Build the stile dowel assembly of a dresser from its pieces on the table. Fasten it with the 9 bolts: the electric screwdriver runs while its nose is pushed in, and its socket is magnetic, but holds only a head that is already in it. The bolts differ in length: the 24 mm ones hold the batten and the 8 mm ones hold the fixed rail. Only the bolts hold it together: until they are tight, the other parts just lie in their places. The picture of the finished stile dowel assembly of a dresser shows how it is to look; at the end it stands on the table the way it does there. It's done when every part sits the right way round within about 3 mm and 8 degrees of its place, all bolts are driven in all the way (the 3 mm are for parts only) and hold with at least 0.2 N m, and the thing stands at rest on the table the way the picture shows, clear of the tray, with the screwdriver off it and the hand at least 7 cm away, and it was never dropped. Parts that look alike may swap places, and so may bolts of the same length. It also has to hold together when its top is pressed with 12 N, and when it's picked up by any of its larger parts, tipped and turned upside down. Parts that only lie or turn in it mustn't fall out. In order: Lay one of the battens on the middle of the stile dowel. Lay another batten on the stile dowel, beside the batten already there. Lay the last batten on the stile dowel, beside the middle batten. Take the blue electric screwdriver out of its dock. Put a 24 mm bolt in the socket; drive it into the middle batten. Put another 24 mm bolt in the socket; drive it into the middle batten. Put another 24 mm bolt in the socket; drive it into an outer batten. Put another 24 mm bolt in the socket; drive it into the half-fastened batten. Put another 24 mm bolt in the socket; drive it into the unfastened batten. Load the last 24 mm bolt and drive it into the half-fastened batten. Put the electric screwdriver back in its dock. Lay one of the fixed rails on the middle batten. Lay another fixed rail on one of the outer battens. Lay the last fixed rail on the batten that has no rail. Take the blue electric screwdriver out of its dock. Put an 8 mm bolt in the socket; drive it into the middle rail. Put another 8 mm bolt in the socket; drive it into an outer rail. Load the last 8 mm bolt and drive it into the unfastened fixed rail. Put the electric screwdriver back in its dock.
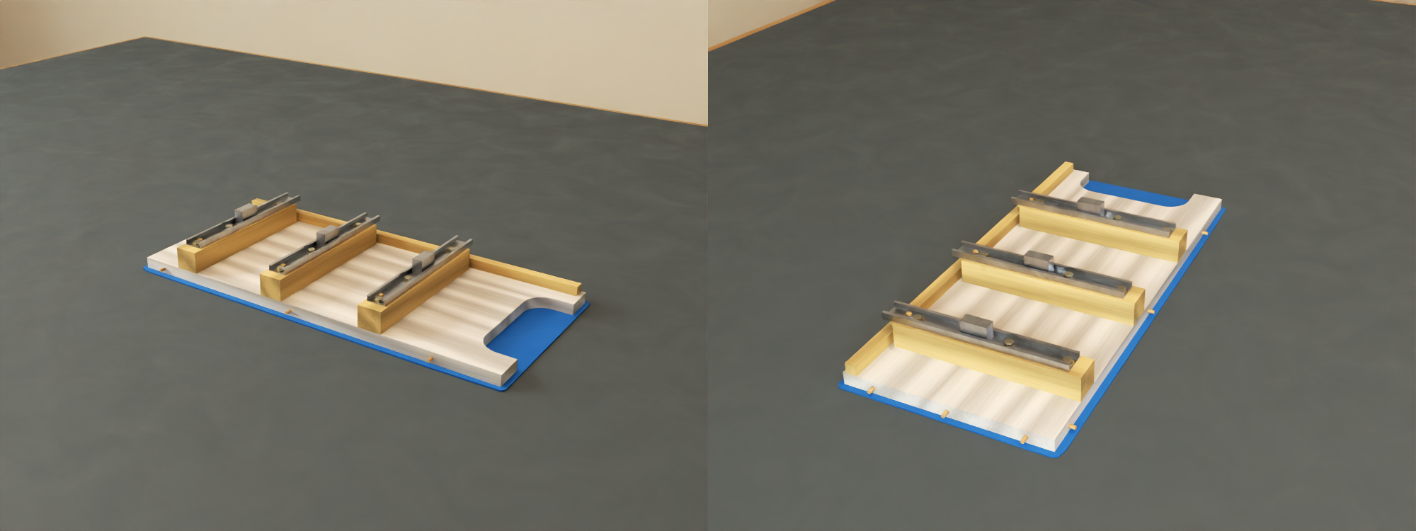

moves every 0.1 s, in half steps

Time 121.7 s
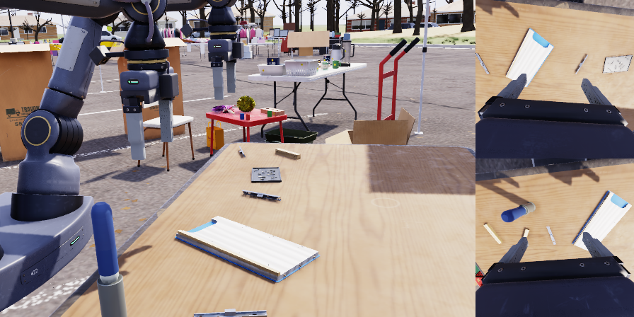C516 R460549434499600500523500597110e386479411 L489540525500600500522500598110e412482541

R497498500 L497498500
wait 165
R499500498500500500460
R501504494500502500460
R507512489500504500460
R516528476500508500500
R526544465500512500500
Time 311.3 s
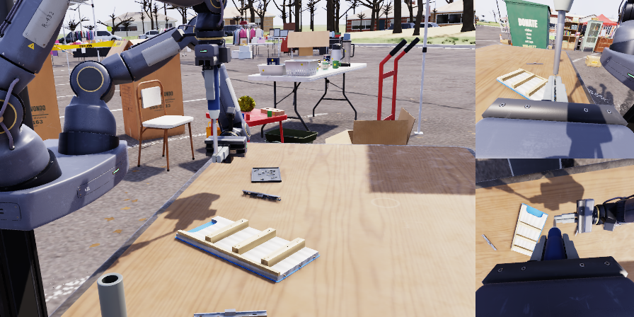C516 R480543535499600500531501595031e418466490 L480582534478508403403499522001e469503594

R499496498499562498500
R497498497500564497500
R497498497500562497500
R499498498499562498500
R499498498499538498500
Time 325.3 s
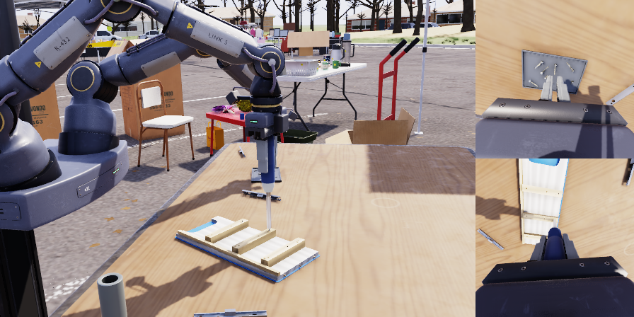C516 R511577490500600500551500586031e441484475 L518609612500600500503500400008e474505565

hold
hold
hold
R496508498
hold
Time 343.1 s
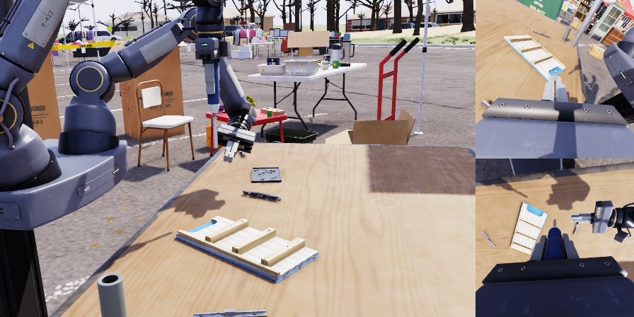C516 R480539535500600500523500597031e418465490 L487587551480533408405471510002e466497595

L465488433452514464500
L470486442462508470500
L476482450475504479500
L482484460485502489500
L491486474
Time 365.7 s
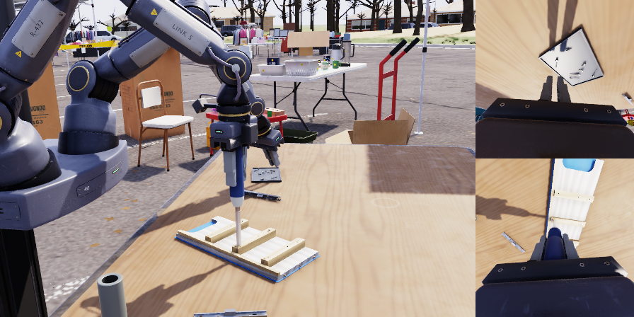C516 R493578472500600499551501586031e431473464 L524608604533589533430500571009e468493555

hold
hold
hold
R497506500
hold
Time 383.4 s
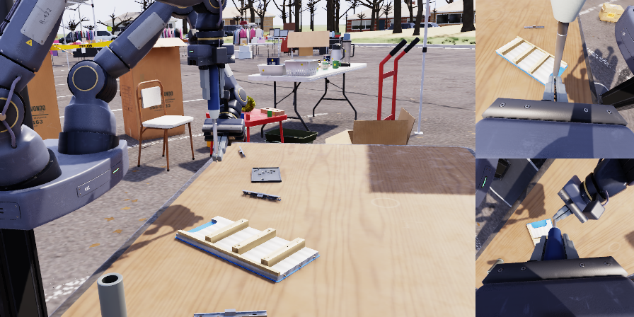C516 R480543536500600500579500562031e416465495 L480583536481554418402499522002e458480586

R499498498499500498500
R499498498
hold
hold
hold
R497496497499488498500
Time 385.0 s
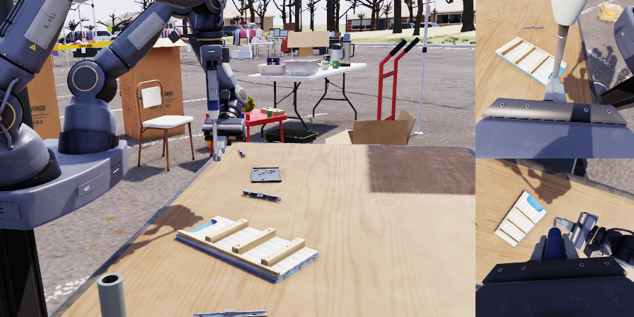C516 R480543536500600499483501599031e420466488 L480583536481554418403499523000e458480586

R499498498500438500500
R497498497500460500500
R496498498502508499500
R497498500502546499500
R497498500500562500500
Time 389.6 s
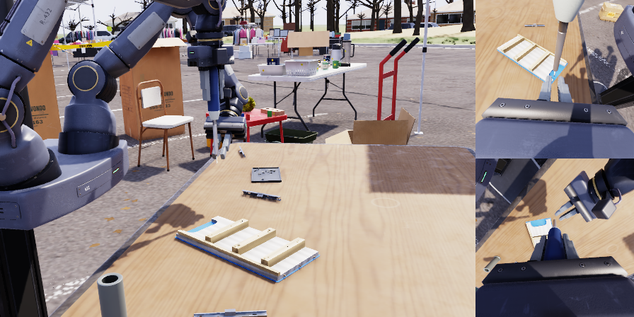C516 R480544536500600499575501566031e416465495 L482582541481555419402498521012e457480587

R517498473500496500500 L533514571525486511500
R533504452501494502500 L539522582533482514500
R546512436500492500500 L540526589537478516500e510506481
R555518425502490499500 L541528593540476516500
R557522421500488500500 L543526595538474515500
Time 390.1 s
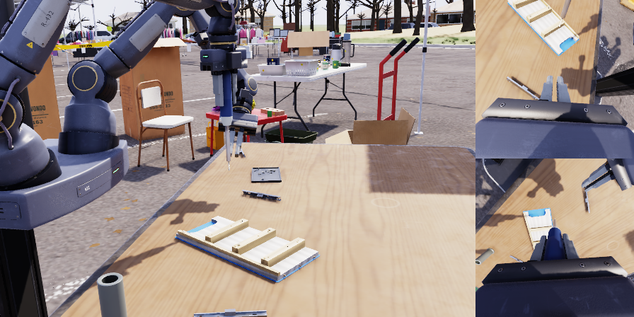C516 R490546523500600500571500570031e422467489 L492588562485574435402482501008e458480584

R557522419500488500500 L543528595539472512500
R559522417499488498500 L544528596539470512500
R558522420499488498500 L543526595537470510500
R560526419500488500500 L542526598538468508500
R558526420500488500500 L542526598538468505500
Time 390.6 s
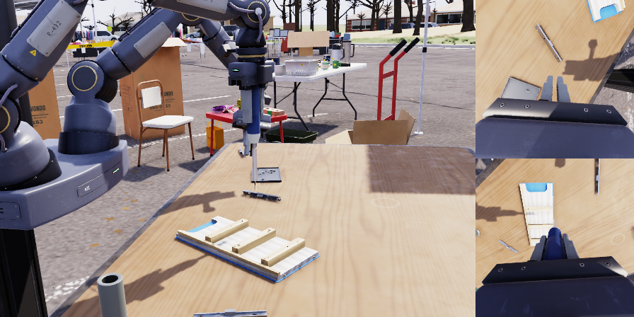C516 R506553503500600499563501578031e433475481 L504595587491591459408476468008e463486581

R559526417500488500500 L544524599538466502500
R557526421500488497500 L544522596535466502500
R556526420500488497500 L545522598536466499500
R552526428500490500500 L543524589533468499500e530552486
R544530434500492500500 L538528580531470497500
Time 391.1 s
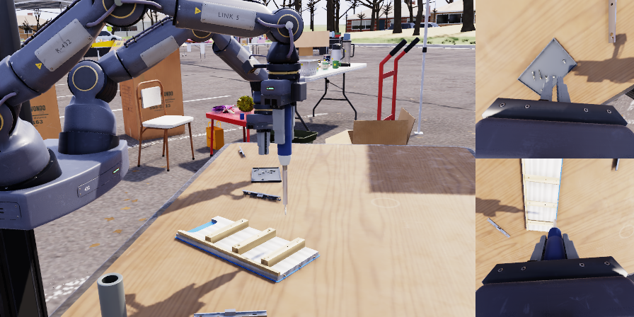C516 R521561482500600500555500584031e444488473 L516602613497599488423490437008e470496579

R533532452500494500500 L529530559523478496500
R520530471499494498500 L516528538515486496500
R511522485 L508524522509492498500
R503514495 L502516509
R499506498 L497508500
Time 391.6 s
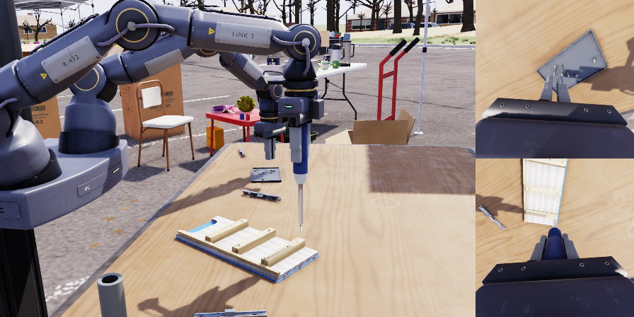C516 R527568475500600499551501586031e449497470 L521609622499600500431500427008e474505578

hold
hold
R496496498
L499498498
hold
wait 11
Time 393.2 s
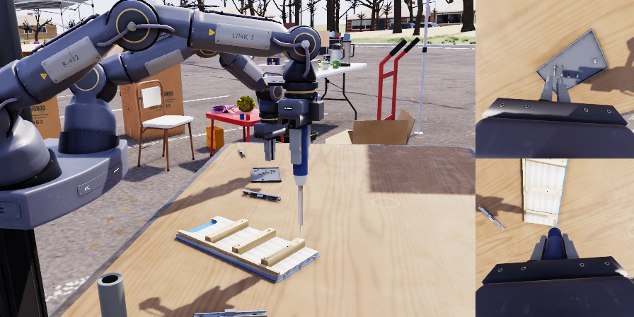C516 R527569475500600499551501586031e449497470 L521609622500600500431500428008e474505578

hold
hold
hold
hold
hold
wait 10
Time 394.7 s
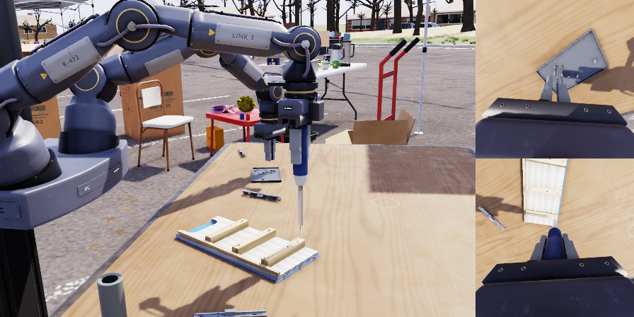C516 R527569475500600499551501586031e449497470 L521609622500600500431500428008e474505578

hold
R494500499
R493502501
R492506499
R492508499
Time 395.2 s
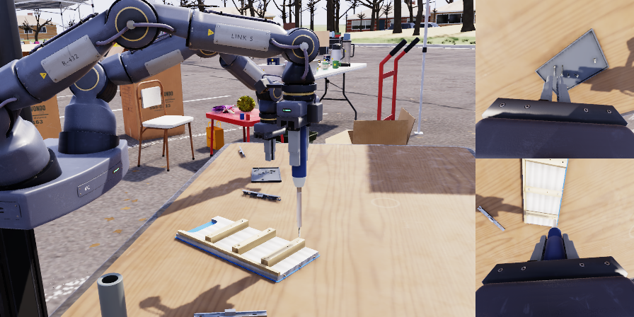C516 R526569476500600499551501586031e449496470 L521609622500600500431500428008e474505578

R493508498
R494504499
R496504498
R496504498
R497502497
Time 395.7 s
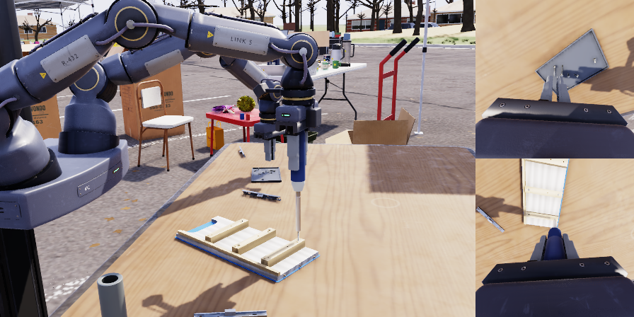C516 R525572476500600499551501586031e449496470 L521609622500600500431500428008e474505578

R497502500
hold
hold
hold
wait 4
R497500497
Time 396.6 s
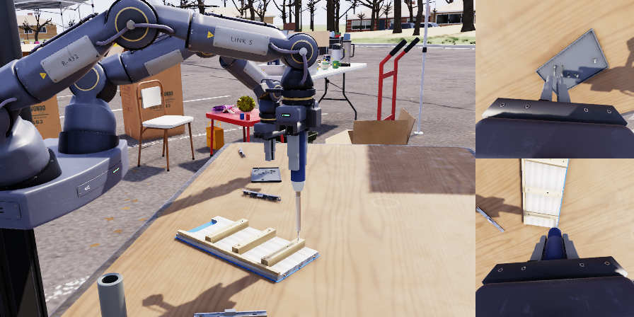C516 R525572476500600499551501586031e449496470 L521609622500600500431500428008e474505578

R497498497
R496496498
R497494500
hold
R497496500
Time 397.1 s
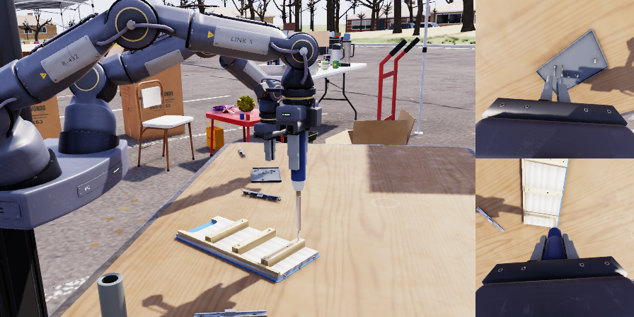C516 R525572476500600499551501586031e449496470 L521609622499600500431500428008e474505578

R496500498
hold
R497500497
R497502497
hold
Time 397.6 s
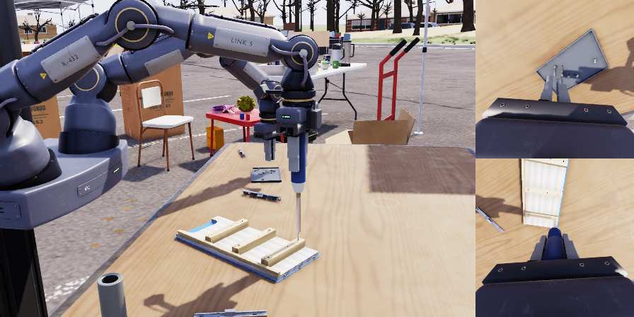C516 R525573476500600500551501586031e449497470 L521609622500600500431500428008e474505578

hold
hold
hold
hold
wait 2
R497504500
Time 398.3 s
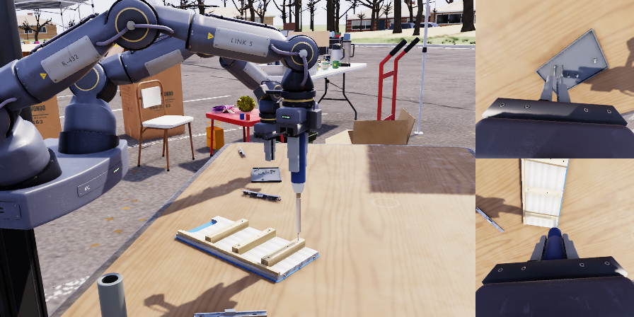C516 R525573476500600499551501586031e449497470 L521609622500600500431500428008e474505578

R496514501
R496516501
R496512498
R497508497
R497508497
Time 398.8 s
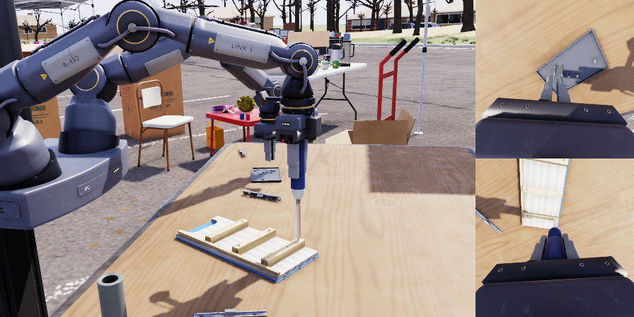C516 R525576476500600499551500586031e449498470 L521609622500600500431500428008e474505578

R496510498
hold
hold
hold
hold
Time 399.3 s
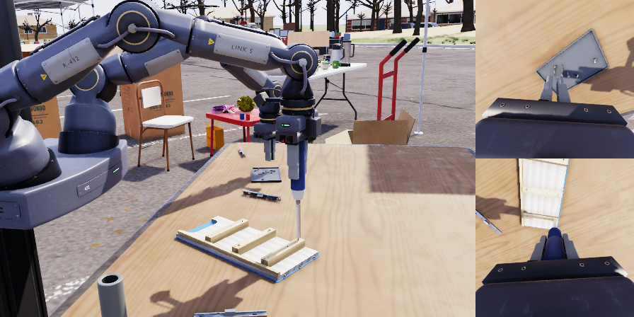C516 R525577476500600500551500586031e449498470 L521609622500600500431500428008e474505578

hold
R496508498
hold
hold
hold
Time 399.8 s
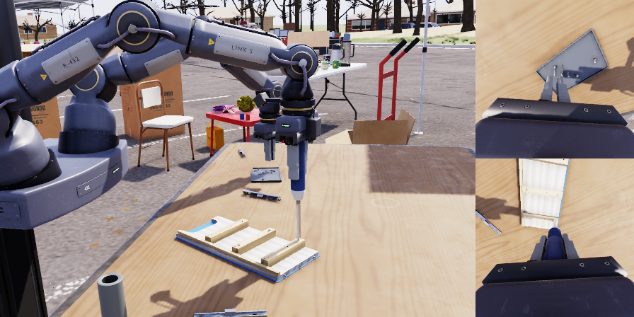C516 R525577476500600500551500586031e449498470 L521609622500600500431500428008e474505578

hold
hold
hold
hold
R496508498
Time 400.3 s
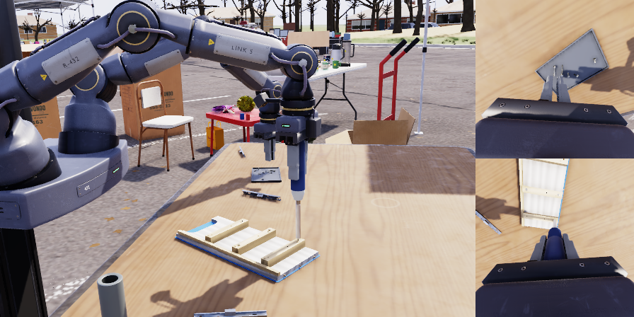C516 R525577476500600500551500586031e449498470 L521609622500600500431500428008e474505578

hold
hold
hold
hold
hold
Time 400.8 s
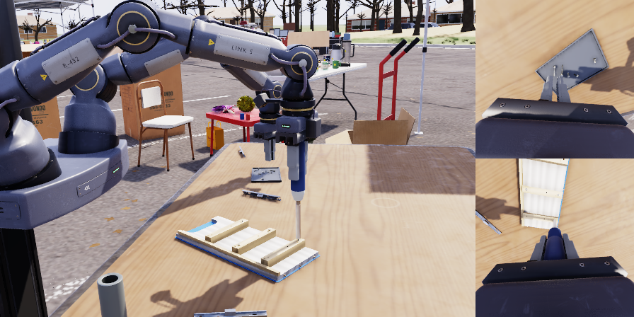C516 R525577476500600500551500586031e450498470 L521609622500600500431500428008e474505578

hold
R496508498
hold
hold
hold
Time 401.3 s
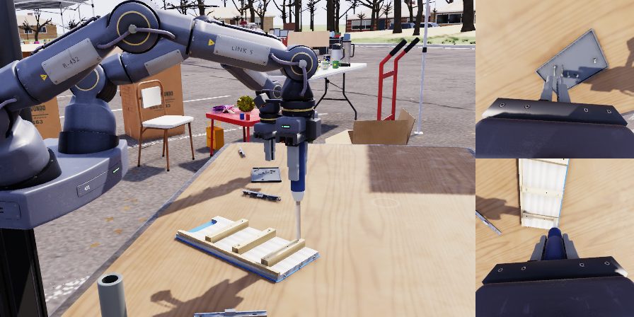C516 R525577476500600500551500586031e450498470 L521609622500600500431500428008e474505578

hold
hold
R496508498
hold
hold
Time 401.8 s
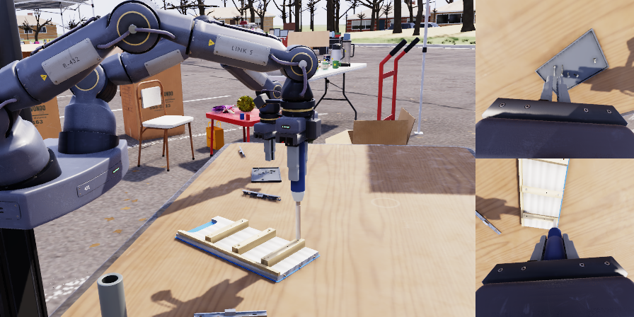C516 R525577476500600500551500586031e450498470 L521609622500600500431500428008e474505578

hold
hold
R496508498
hold
hold
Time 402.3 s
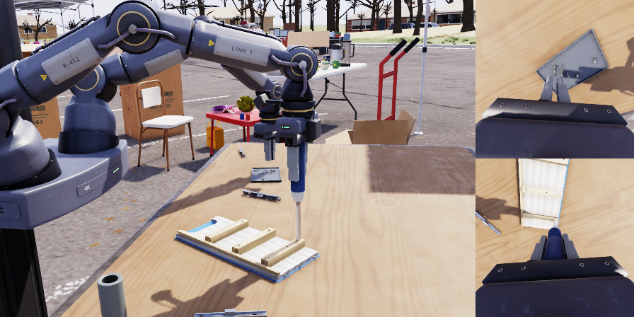C516 R525578476500600500551500586031e450498470 L521609622500600500431500428008e474505578

hold
hold
hold
R496508498
hold
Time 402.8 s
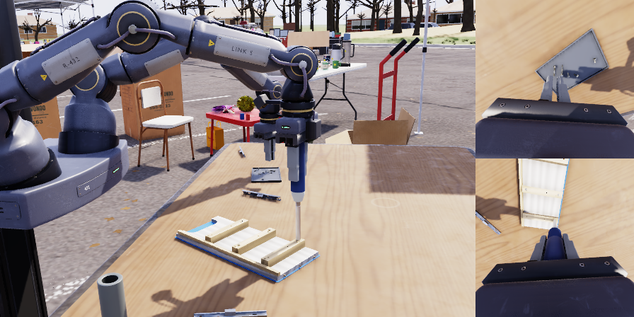C516 R525578476500600500551500586031e450498470 L521609622500600500431500428008e474505578

hold
hold
hold
R496508498
hold
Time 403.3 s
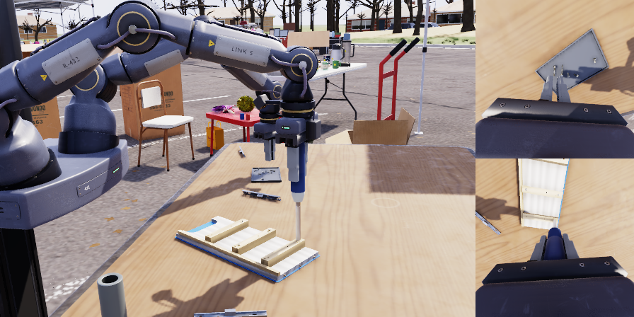C516 R525578476500600500551500586031e450498470 L521609622500600500431500428008e474505578

hold
hold
hold
R496508498
hold
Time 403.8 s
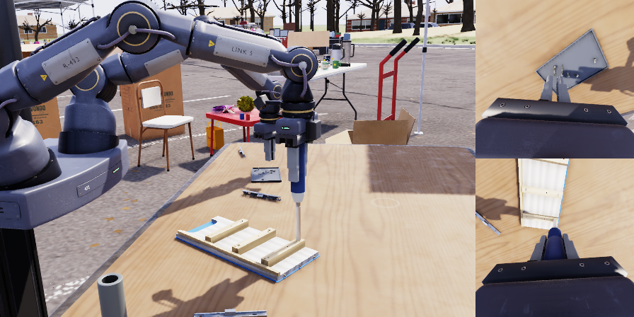C516 R525578476500600500551500586031e450498470 L521609622500600500431500428008e474505578

hold
hold
hold
R496508498
hold
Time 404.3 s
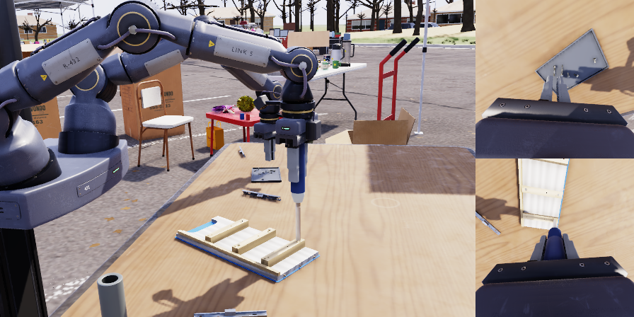C516 R525578476500600500551500586031e450498470 L521609622500600500431500428008e474505578

hold
hold
hold
R496508498
hold
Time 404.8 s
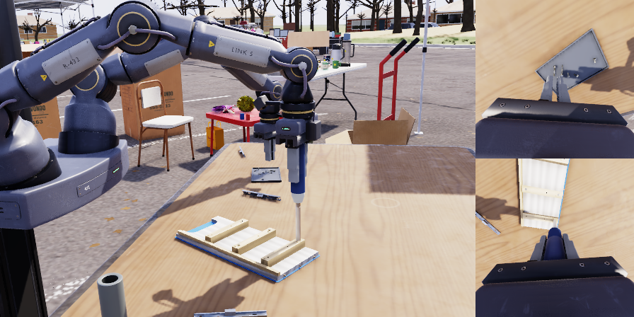C516 R525578476500600500550500586031e450498470 L521609622500600500431500428008e474505578

hold
hold
R497502500
R497498500
R496498498
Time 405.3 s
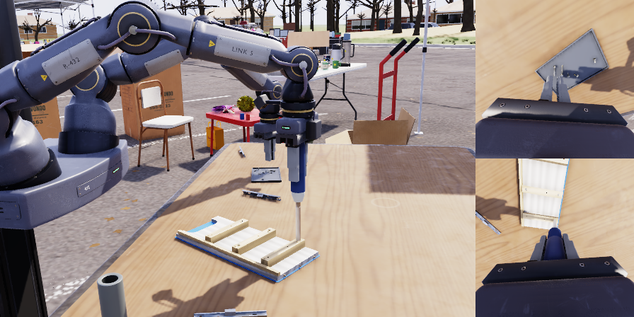C516 R525578476500600500551501586031e450499470 L521609622500600500431500428008e474505578

R496500498
hold
hold
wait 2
R496500498500498500500
R499498498500494500500
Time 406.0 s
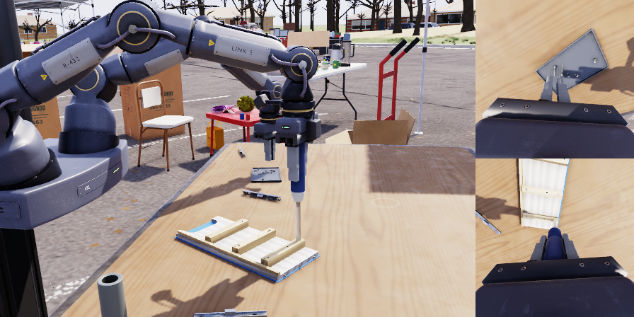C516 R525578476500600500551500586031e449498470 L521609622500600500431500428008e474505578

R499496498500492500500
R496490498
R496486498
R496486498
hold
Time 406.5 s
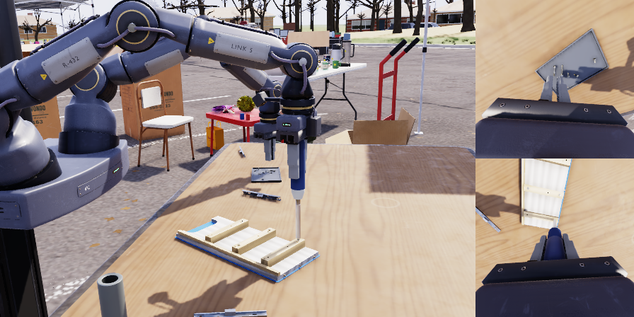C516 R525576476500600500548500588031e449497470 L521609622500600500431500428008e474505578

hold
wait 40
R496494498
R496490498 L499502498
R496484498 L497508500
R497478500 L498518501
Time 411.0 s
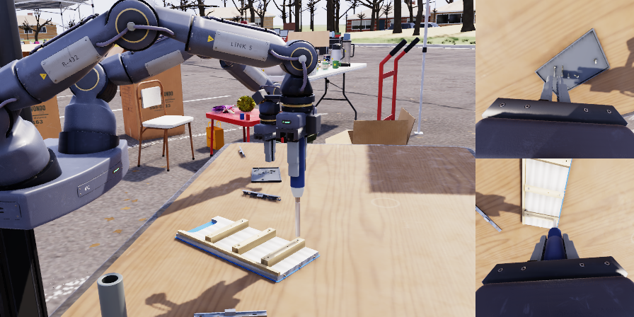C516 R525575476500600500548500588031e449497470 L521611622499600500431500428008e474506579

R497474500 L498524501
R499476498 L500528500499498498500
R497482497 L500528500
L497522500
L497514500
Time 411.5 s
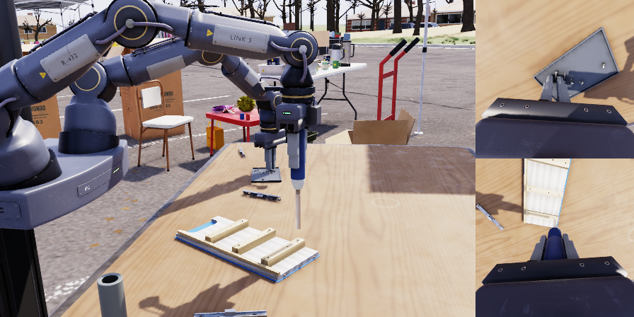C516 R525571476500600500548500588031e448496470 L521618623500600500432500427008e475511580

L499510498
L499506498
L499504498
hold
R497496500 L496500498
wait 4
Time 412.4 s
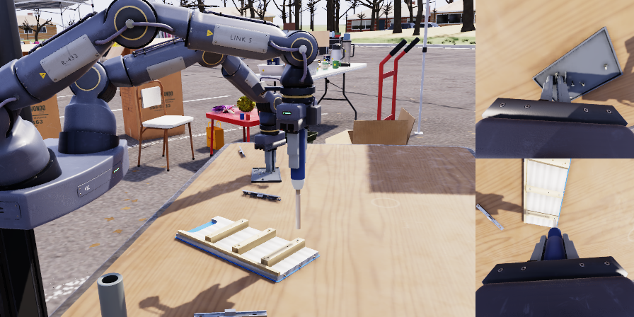C516 R525571476500600500548500588031e448496470 L521619623500600500432500427008e476512581

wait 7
L496500498500500500497
hold
hold
hold
L496500498501500502497
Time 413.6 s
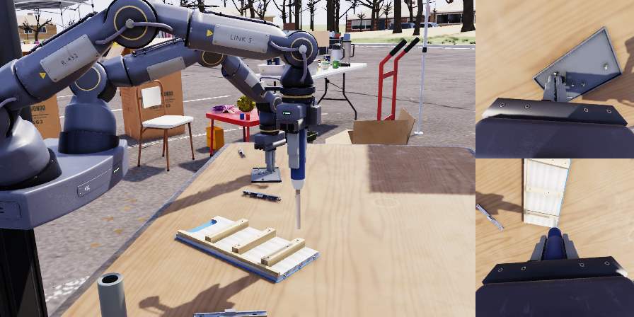C516 R525571476500600500548500588031e448496470 L521619623500600500432500427001e476512581

hold
L497500497500500500500
hold
hold
L496500498500500500504
R496496501
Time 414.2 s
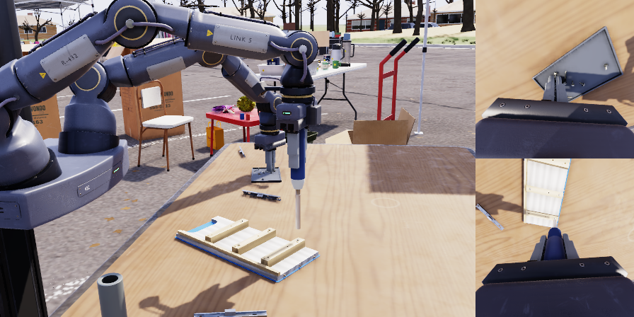C516 R525571476500600500548500588031e448496470 L521619623500600500432500427002e476512580

R491492508500498500500 L496494498
R483484517 L496486498
R470474533500496500500 L496472495497500500500
R458468546500494500500 L491462486493504501500
R446460560500492500500 L484454469487510503500
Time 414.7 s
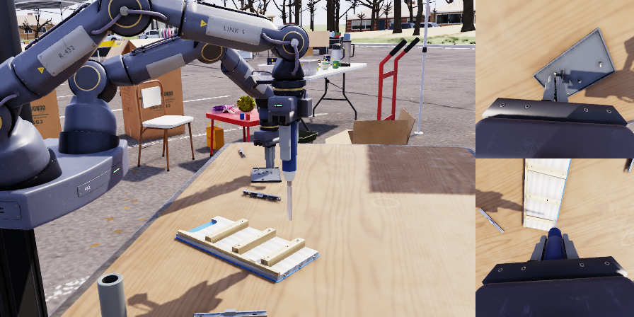C516 R521568481500600499546501589031e444489472 L521616622500600499432499427002e475508580

R444456567500490500500 L476450450477516504500
R444452570501490502500 L468448428467524504500
R444452570501490502500 L459450414459530503500
R446454569502492499500 L455456405453532503500e480466522
R445456572502492499500 L451458403449532501500
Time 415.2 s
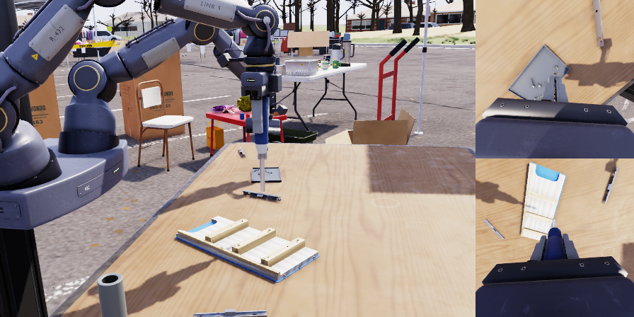C516 R507556500500600500537500593031e434476478 L512603603493595469418477448002e469496584

R447458570500492500500 L451462403448530497500
R445458572501490502500 L449464399445530494500
R444456570500490500500 L450464396444530492500
R441458567500490500500 L453462396444528489500e494502524
R443458566500490500500 L452464399444524486500
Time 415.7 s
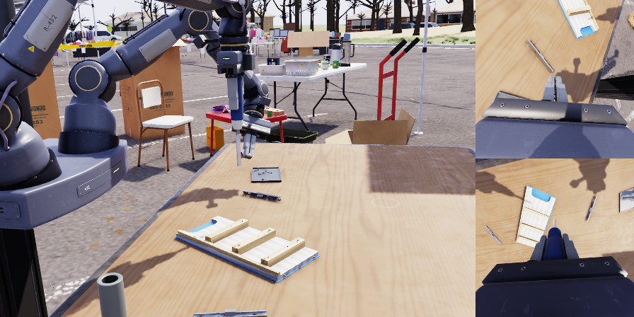C516 R495547517500600500531500595031e425468484 L501595581486575435408466482002e465492591

R444460567501492502500 L449466399442522483500
R449462561500492500500 L451470403441520482500
R454470554500492500500 L451474403442518481500
R464484538500494500500 L451480400442514481500
R475496523 L455486405446510480500
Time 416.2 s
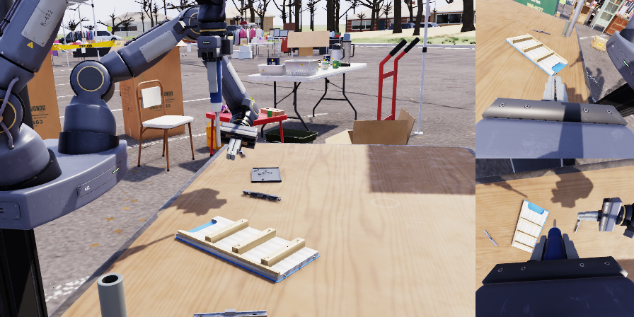C516 R481538534500600499523501597031e418465489 L488587553479533408403483516002e466497597

R488504510 L459488414453508482500
R494506502 L469486429464504485500e517536499
L478484445478502492500
L485486460489502496500
L489488475
